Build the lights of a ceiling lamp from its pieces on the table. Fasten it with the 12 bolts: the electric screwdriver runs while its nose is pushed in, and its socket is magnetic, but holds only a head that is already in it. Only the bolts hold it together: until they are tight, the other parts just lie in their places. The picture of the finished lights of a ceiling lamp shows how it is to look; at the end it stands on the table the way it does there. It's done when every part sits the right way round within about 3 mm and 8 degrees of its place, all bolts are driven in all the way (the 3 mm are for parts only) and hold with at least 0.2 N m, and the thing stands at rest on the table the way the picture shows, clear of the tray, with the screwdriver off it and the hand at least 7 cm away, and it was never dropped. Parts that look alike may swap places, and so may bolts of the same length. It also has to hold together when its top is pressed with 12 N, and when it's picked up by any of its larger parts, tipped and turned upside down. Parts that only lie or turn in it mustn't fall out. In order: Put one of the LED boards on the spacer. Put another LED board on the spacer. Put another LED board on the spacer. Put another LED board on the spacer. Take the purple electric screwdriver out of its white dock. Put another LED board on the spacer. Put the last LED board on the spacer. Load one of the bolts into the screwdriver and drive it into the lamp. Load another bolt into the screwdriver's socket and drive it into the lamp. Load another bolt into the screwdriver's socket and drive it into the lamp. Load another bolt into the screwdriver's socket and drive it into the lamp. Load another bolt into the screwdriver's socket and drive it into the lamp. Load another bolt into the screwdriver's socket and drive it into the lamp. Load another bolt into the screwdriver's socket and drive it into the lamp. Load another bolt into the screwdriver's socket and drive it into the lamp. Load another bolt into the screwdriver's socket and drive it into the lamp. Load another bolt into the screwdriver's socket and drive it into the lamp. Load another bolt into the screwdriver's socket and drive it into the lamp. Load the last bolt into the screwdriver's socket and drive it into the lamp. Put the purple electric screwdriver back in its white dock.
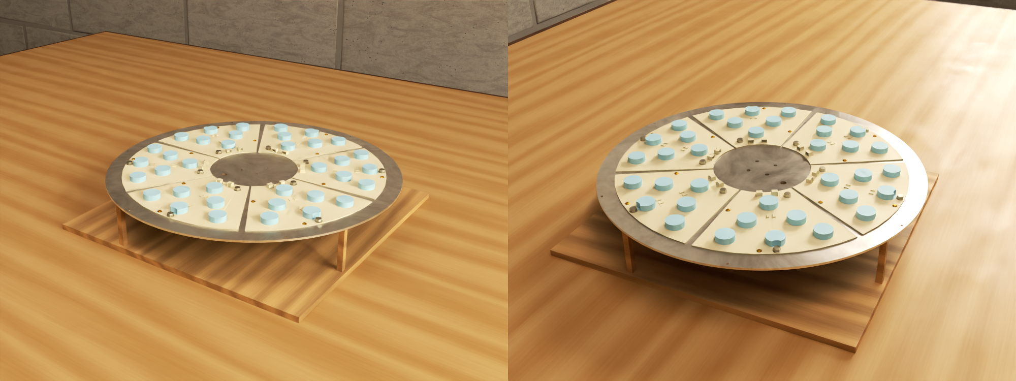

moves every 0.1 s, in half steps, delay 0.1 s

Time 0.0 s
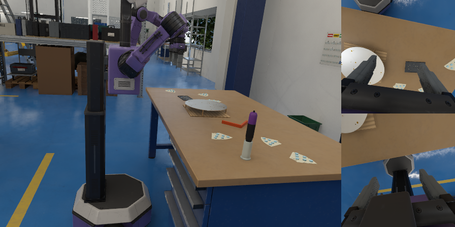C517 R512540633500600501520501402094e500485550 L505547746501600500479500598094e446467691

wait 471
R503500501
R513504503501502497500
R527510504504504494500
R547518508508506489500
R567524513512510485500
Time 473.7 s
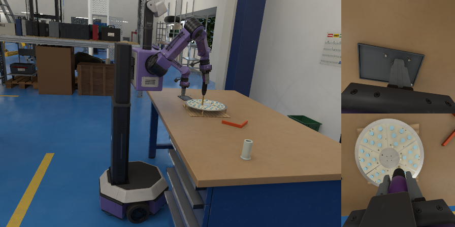C517 R567573695520598505525500403035e529485621 L535625798501600499466501594000e463529813

L503510501
R499498498 L510504502
R501500497 L519504506
L527504509e526504494
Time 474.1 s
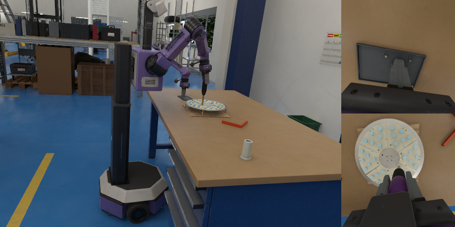C517 R567573695520598505525500403035e529485621 L536626798501600499466501594000e465529813

L530504512
L530502510
L524498508
R500498500 L517492507
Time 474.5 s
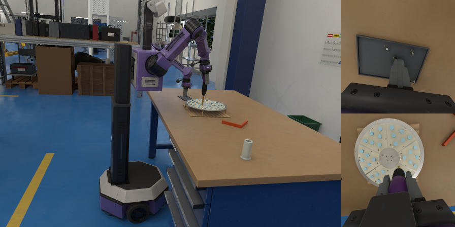C517 R568573695519598505525500403035e529485620 L541626799501600499466501594000e468529812

L508488503
hold
L500492500
hold
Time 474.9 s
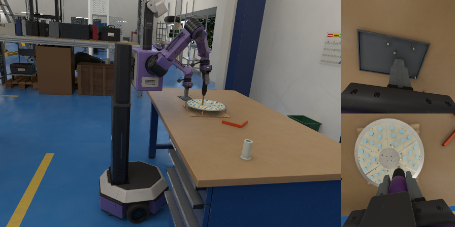C517 R568573695519598505525500403035e529485620 L542624800501600499466501594000e469529812

hold
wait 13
L498496501
L498484501
L498474501500508500500
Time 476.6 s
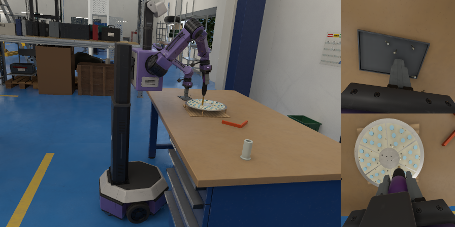C517 R568573695519598505525500403035e529485620 L542624800501600499466501594000e469529812

R499498498 L500470500501530497500
R499500498 L499474498501554497514
R499502498 L499480498502578495508e478512509
L500484500501590493500
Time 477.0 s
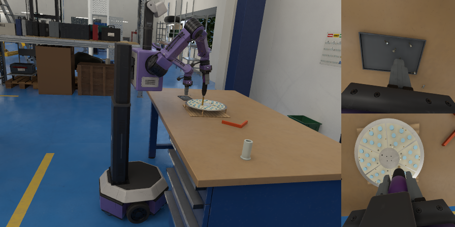C517 R568573695519598505525500403035e529485620 L542620800501600499476501597000e467528812

L500488500501598493500
L498492501499600494500
L499494498499602494500
L499494498496602493500e480520505
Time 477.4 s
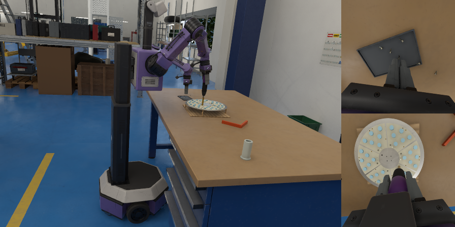C517 R568574695520598505525500403035e530485620 L542618800504600498524500597006e463530813

L496496497495602494500
L496498497495602494500
L497498499495602494500
L497498499494602496500
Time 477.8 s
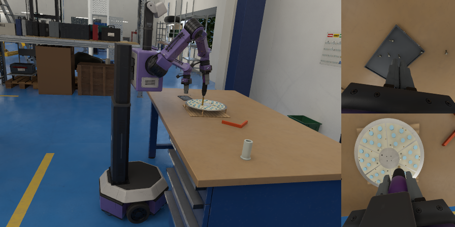C517 R568574695520598505525500403035e529486620 L542618800506600494570500572006e461533814

L497498499494602496500
L496496497493602499500
L495498498493602499500
L495498498493602499500e513512500
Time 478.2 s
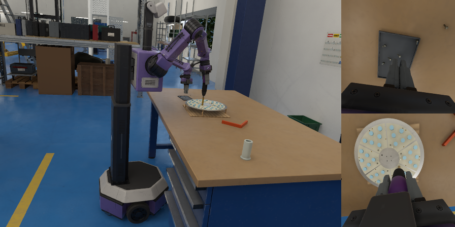C517 R568574695520598505525500403035e529486620 L541618800502599487598501520006e462534814

L494500501493602499500
L493500499492602502500
L492502502492602502500
L494500501493602504500
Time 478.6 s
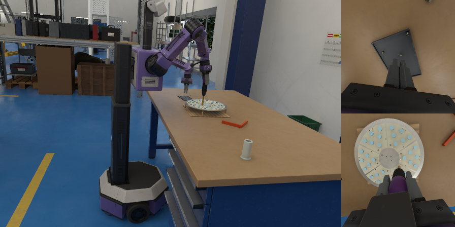C517 R568574695520598505525500403035e530485620 L541617800496599485597500474006e464535814

L494500501495602503500
L493502504496602504500
L493502504496602504500e528510493
L492504506496602506500
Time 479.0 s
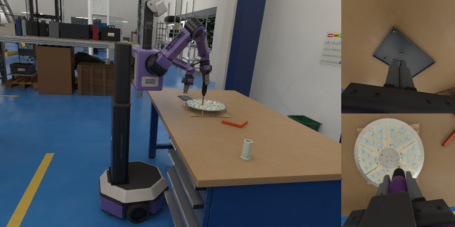C517 R568574695520598505525500403035e530485620 L540618800486598486570500429006e468536813

L494506505496602506500
L496510504497600508500
L496514504499594507500
L497520504499584507500
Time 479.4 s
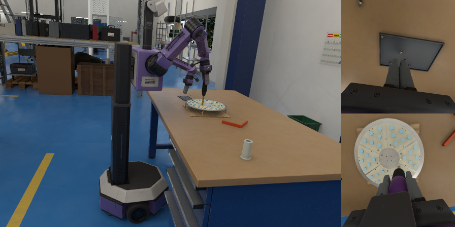C517 R568574695520598505525500403035e530485620 L539618801478597494524500403006e472537812

L497524504500560504500
L497526504501538502500e508518498
L499520503
L498512501500508500500
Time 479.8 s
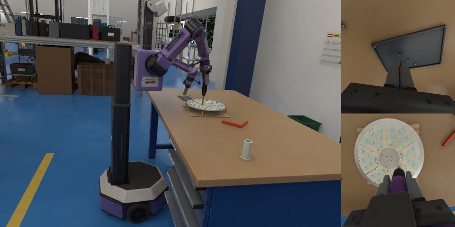C517 R568574695520598505525500403035e530485620 L539622801474597503488500401006e474538811

hold
hold
hold
hold
hold
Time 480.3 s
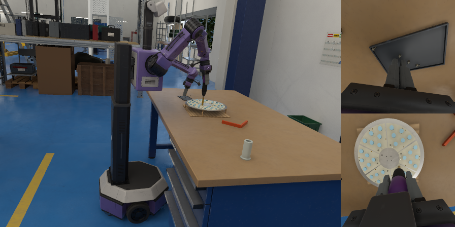C517 R568574695520598505525500403035e529485620 L538623802475597504484500401006e474540811

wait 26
L500500500500498500500
L499504498500492500500
L498510496500484500500
L497514495500478500500
L497516495500476500500
L498514496500480500500
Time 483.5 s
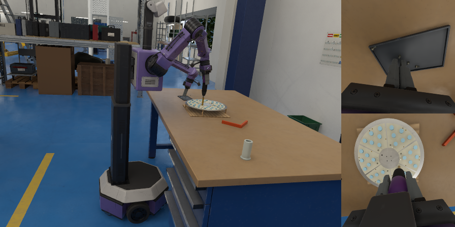C517 R568574695520598505525500403035e529485620 L538625801474597502492500400006e475540811

L499512498
hold
hold
hold
